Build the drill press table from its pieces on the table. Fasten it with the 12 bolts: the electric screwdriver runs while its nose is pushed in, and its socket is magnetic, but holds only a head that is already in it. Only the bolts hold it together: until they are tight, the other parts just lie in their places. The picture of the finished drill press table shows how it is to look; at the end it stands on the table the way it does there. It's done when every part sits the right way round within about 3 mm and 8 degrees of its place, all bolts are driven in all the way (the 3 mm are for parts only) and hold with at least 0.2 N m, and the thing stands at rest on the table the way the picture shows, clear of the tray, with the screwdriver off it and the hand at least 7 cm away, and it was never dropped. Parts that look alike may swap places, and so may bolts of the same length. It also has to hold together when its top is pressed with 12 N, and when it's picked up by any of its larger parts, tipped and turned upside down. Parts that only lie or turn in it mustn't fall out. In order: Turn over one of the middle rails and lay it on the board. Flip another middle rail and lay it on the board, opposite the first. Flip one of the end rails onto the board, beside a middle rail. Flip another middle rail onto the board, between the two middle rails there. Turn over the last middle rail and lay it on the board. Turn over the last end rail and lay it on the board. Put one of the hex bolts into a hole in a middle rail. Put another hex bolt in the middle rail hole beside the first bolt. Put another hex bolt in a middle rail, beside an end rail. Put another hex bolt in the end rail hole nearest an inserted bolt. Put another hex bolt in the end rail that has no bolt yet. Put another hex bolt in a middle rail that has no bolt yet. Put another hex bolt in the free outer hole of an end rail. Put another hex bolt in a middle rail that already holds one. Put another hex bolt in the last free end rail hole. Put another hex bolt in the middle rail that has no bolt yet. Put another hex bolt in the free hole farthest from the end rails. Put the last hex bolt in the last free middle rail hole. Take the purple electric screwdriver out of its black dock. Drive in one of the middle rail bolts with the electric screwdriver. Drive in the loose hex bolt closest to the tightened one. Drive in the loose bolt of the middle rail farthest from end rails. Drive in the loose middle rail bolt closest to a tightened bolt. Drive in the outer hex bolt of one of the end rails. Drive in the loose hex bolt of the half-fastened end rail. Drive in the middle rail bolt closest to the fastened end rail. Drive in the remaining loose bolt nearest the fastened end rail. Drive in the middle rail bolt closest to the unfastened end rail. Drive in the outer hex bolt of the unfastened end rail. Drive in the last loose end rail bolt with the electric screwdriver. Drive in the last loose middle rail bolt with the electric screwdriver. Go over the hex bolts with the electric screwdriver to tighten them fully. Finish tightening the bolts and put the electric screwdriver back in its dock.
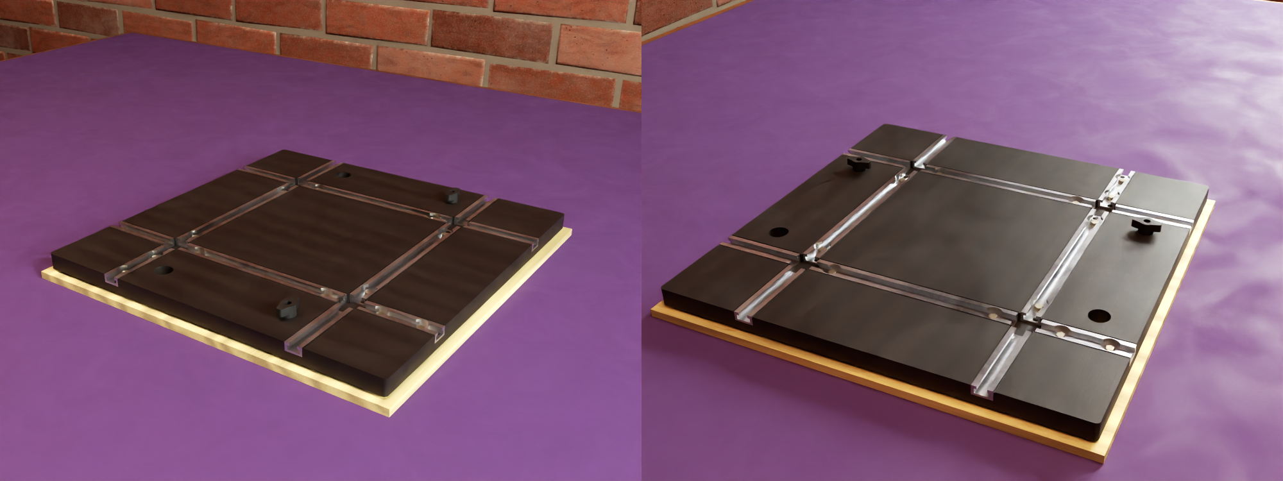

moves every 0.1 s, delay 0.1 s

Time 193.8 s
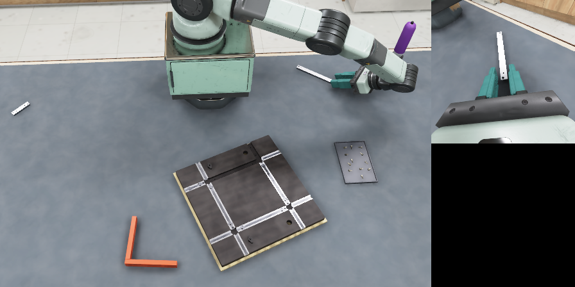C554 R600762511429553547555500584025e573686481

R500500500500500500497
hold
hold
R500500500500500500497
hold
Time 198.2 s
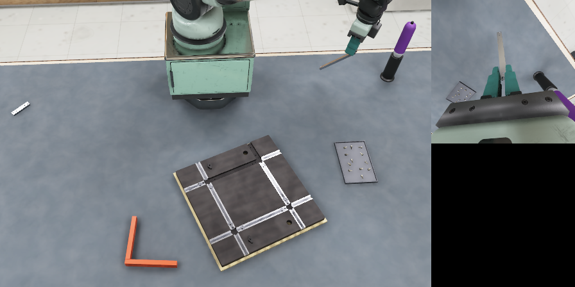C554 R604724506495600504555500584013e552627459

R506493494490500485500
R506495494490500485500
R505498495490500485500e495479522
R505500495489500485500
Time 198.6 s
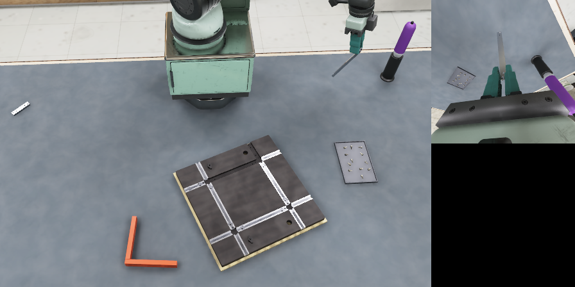C554 R607721503520597487555500584013e548613469

R505502495490500485500
R504504496490500485500
R503508496490501485500
R503512497490500484500e516512512
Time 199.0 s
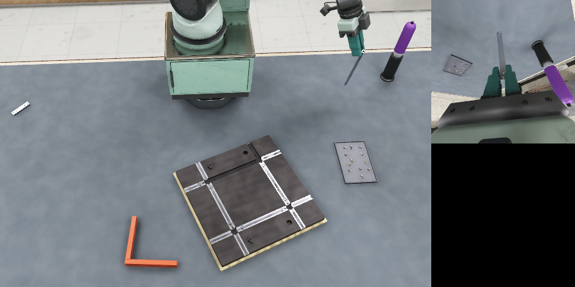C554 R609723501539588474555501584013e549609477

R503517497490500485500e523525504
R500520500491500485500
R492521507493500488500
R482521513496500493500
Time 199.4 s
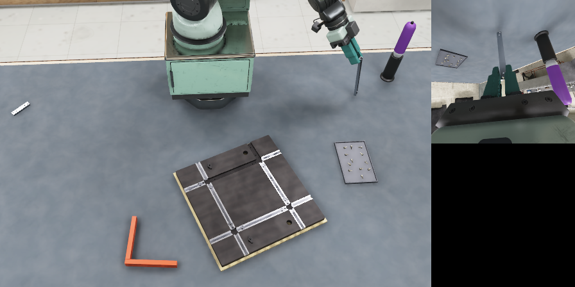C554 R608732502558572462555500584013e560621482

R472523519500500501500
R468526521505500508500
R473526518508500513500
R478526515510500515500
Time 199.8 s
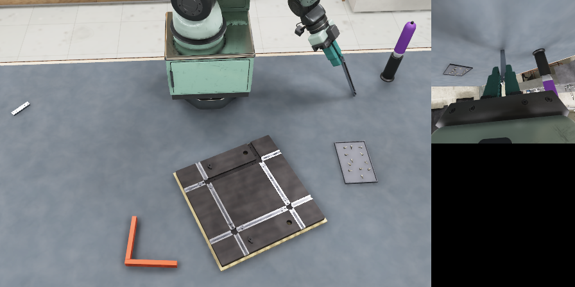C554 R596742510553578465555500584014e565628485

R482527512511500516500
R485528509511500517500
R487526508510500516500
R489525506510500516500e501511487
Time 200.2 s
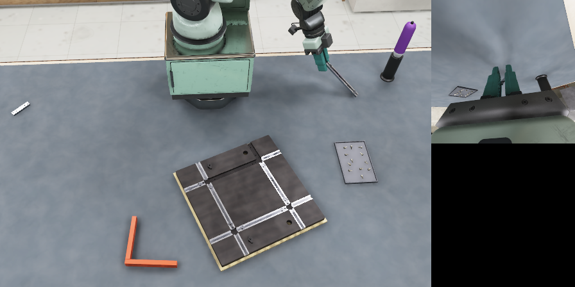C554 R589753515533592478555500584014e566634479

R492520504510500516500e499504492
R495515503510500515500
R497511502509500513500
R498510501508500511500
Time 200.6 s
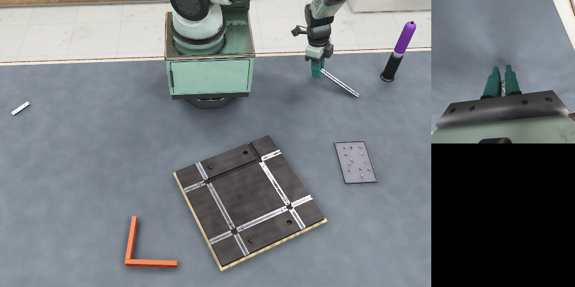C554 R586761516511599492555501584014e566636475

R499508501507500509500
R499506501505500506500
R500504501503500504500
R500502501502500503514
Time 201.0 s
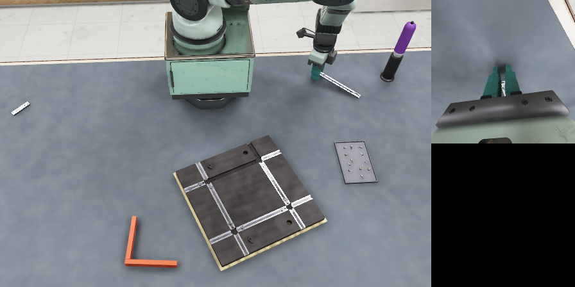C554 R585764517501600500555500584013e566640471

hold
hold
hold
R501500499
R504500498
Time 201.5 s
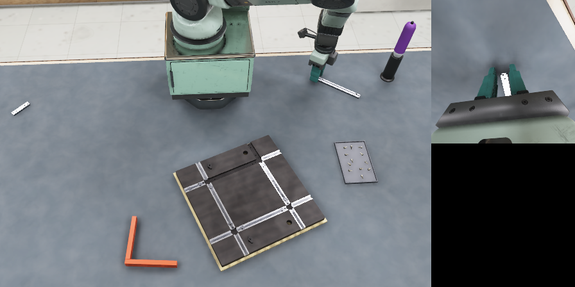C554 R586764517500600500555500584027e566641470

R508500495
R514499491
R519498487
R523498485
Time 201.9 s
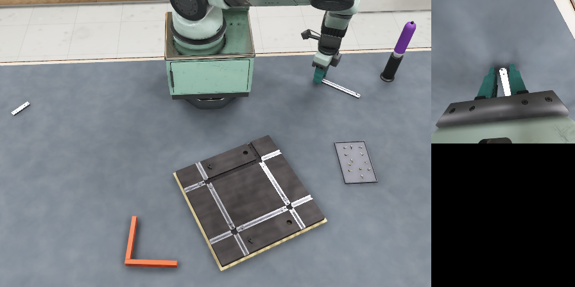C554 R590763514500600500555500584027e565642468

R523499485
R521499486
R517498488
R512499492
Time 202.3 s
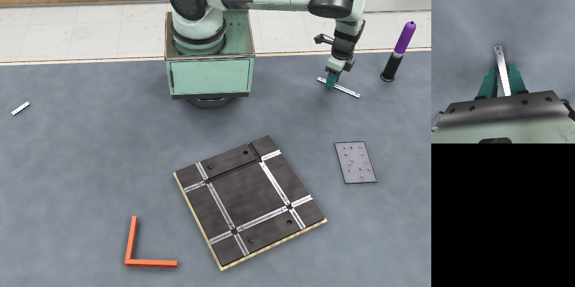C554 R600763507499600501555500584027e564644464

R507500496
hold
hold
hold
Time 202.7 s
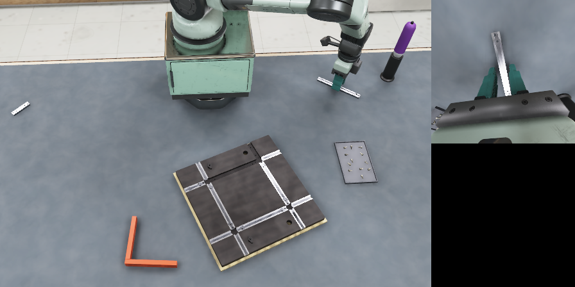C554 R602763506500600500555500584027e564645464

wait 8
R500500500500500500503
R501501500
R501502500
R501504499500501500496
R502504498
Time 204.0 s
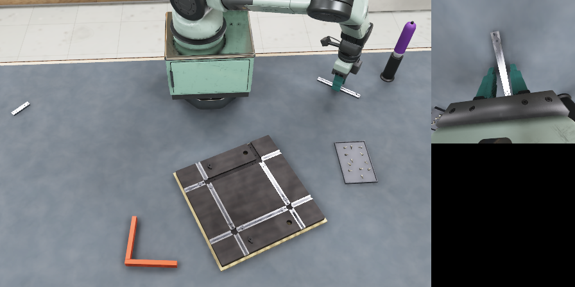C554 R603763506500600500555500584030e564645464

R502503498
hold
hold
R500500500499500500474
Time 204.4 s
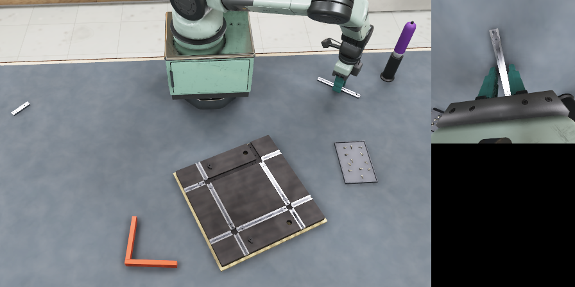C554 R603764505500600500555500583026e565646464

hold
hold
hold
hold
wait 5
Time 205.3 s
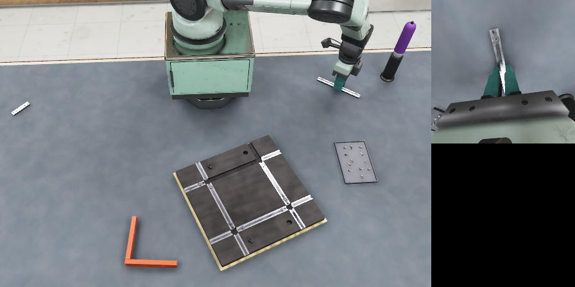C554 R603764505500600500555501583013e565646464

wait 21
R500499500
R500495501
R498488499501498500500
R494480495501495500500
R487477488501493500500
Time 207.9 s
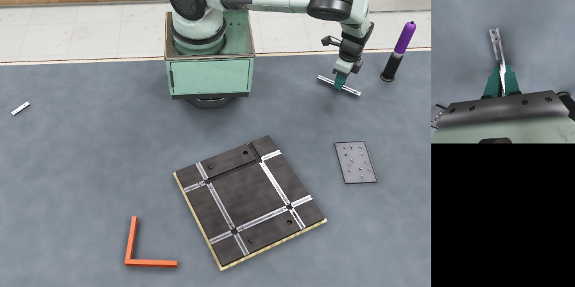C554 R602759504500600500552500585013e562642462

R477480478501490499500
R469485470501488499500e472480472
R466491468501488500500
R465494468501488500500
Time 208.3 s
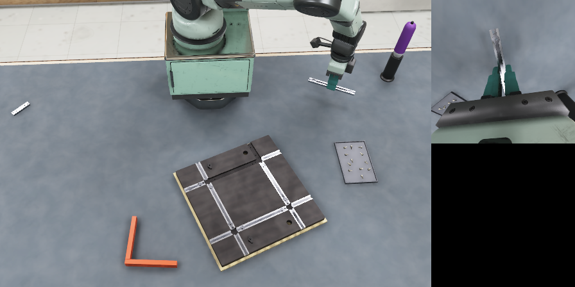C554 R590752493501600502538498593013e551633452

R464494465501489500500
R463494464501489500500
R463495465501490500500e464489476
R463496465501490500500
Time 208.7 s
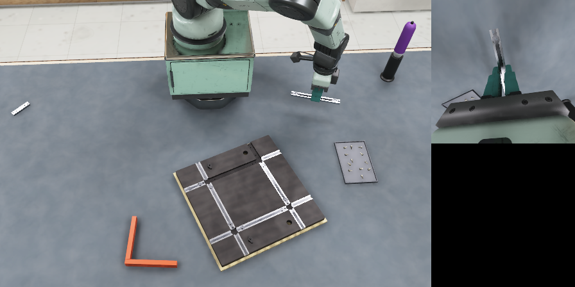C554 R576750479501600504523496597013e540628444

R462496465501490501500
R463496467501491501500
R463496467500491500500
R462498467500490500500
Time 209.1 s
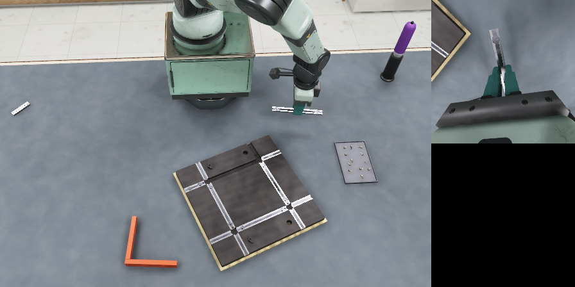C554 R557748462500600505507495600013e519621434

R462499466501490500500e457496487
R462500465501491500500
R464500465501491500500
R464501465501490501500
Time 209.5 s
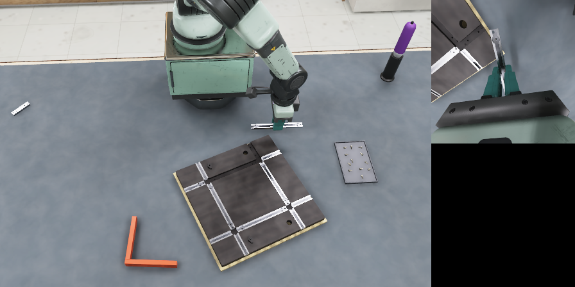C554 R540748447500600507492493599013e499620429

R464503464501489501500
R463504463501488500500
R464504464501488500500e457509495
R465504467500488501500
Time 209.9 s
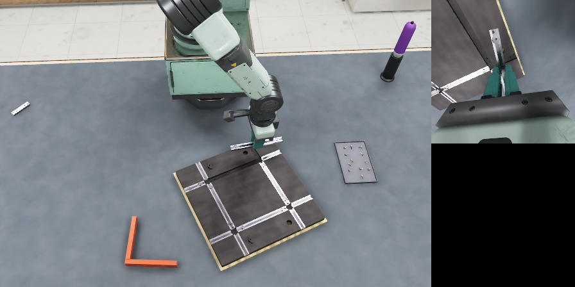C554 R524749431498600509475491597013e481622426

R467506469500488501500
R473510474501489500500
R483514484501491500500
R490515491500493501500
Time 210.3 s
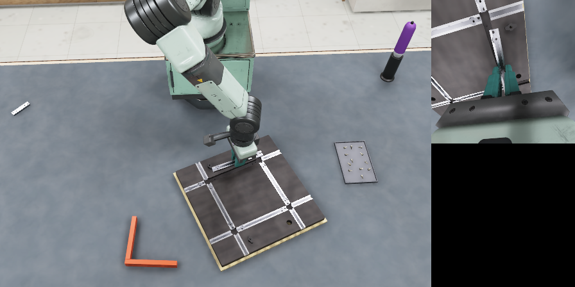C554 R513754421496599510460489591013e470628425

R496512496e499511495
R499508499
hold
hold
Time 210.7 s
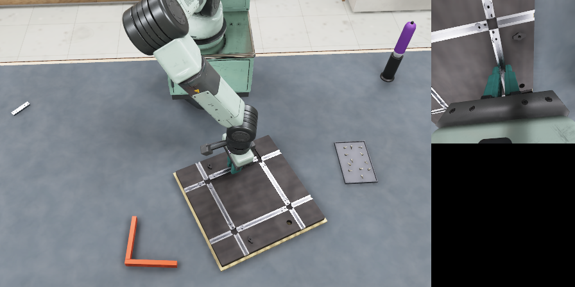C554 R512757419495599509457490590013e469631423

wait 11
R500501500
R500503500
R500504500
R501503500
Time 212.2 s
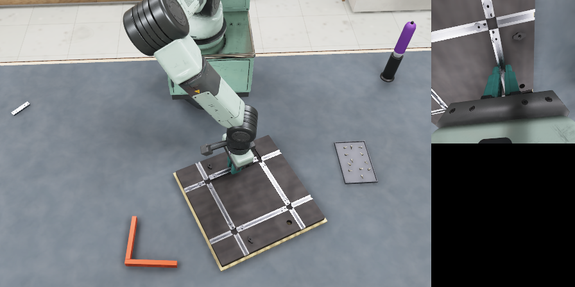C554 R512758420495599509458489590013e470632423

R501502500
R500502500
hold
hold
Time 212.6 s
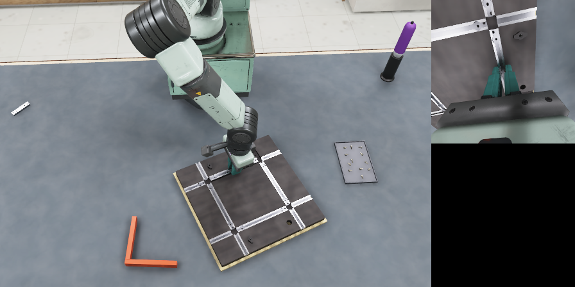C554 R512759420495599509457490590013e470633422

R500500499
R501500499499500499500
R501501499497500498500
R500501500495500498500
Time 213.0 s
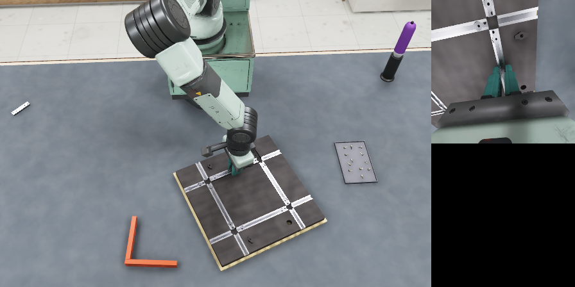C554 R512759419497600507457492590013e471632423

R499501500494500498500
R500501500495500498500
R500501500497500498500
hold
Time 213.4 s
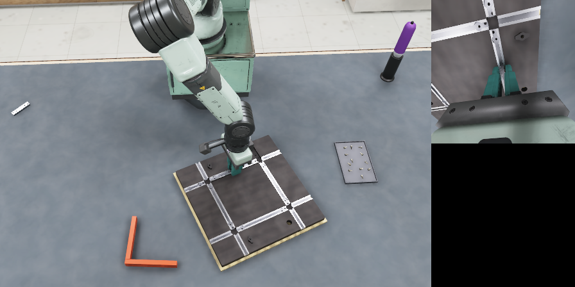C554 R512760419500600500457500590013e472630423

hold
hold
hold
R500500500500500500515
R500500500500500500506
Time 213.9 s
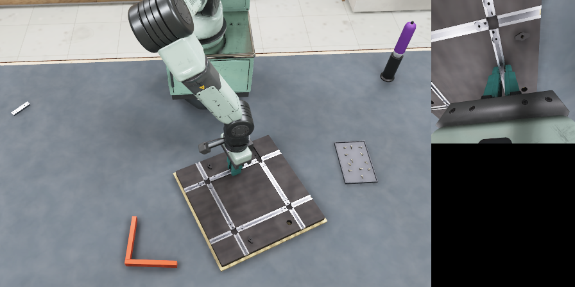C554 R512760419500600500457500590013e472630423

hold
hold
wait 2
R500499500
R500497500
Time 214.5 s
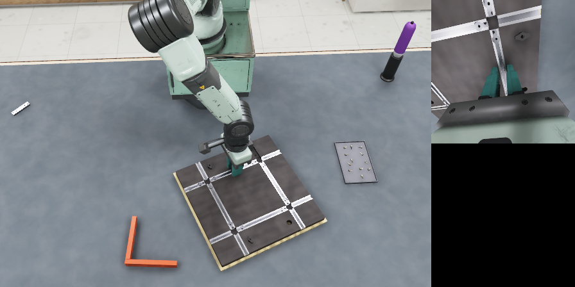C554 R512760419500600500457500590019e472630423

R500496501500500500489
hold
R500499500
hold
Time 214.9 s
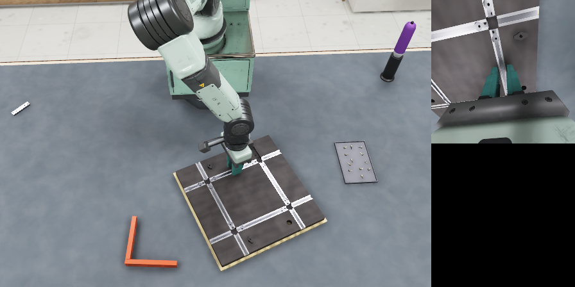C554 R512759420500600500457500590009e472629424

hold
hold
R500501500
R500503500
R501505500
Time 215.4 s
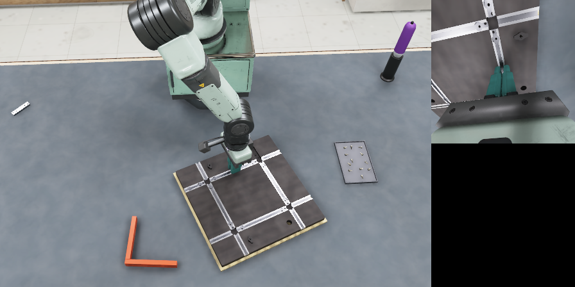C554 R512759419500600500457500590005e472629424

R501505500
R500503500
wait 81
R500499500
R500494500500500500521
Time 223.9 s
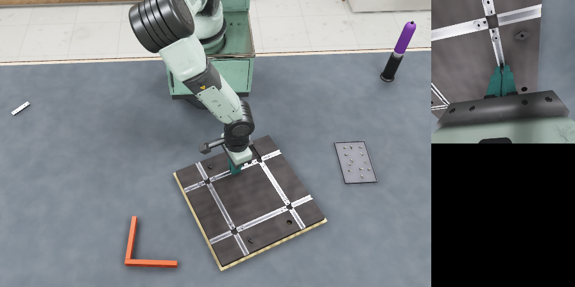C554 R512760419500600500457500590005e473630423

R497488499500503499500
R493485499501507498500
R486486499501512497500
R477488499502516496500
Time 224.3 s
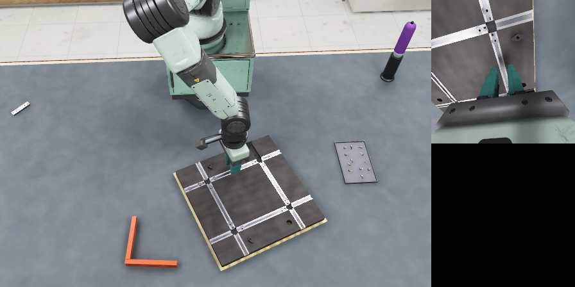C554 R510755419502600501464500593026e470626426

R471490498502517495500
R467493498501517495500
R463495499500517495500
R460496500500518495500e461496522
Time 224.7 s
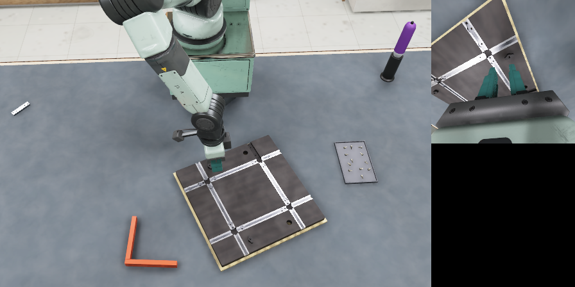C554 R494751419511599500493500600026e454620435

R459496500500517495500
R458496501500517495500
R457497501500517495500
R456499501499516496500
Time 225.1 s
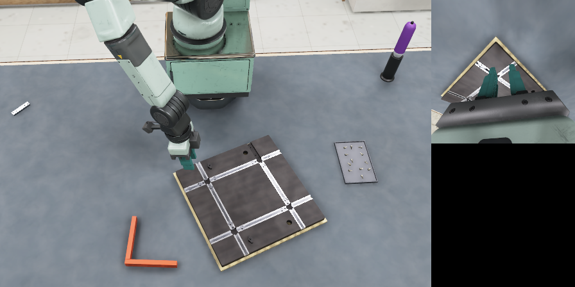C554 R476749419518598497519500598026e436620446

R455499502499516496500
R455498504498517495500
R455498505498516495500
R455499506498516496500
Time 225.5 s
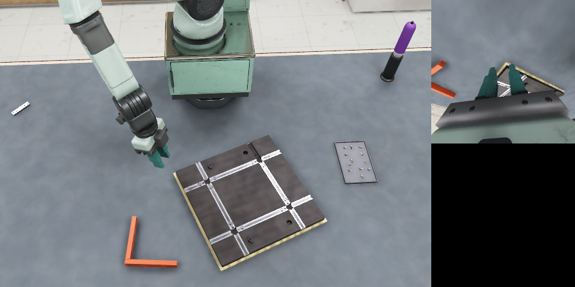C554 R456748420523597489543500590026e420622463

R453499508498517496500
R455499508498516496500e473512546
R454499510497516497500
R456499511497516497500
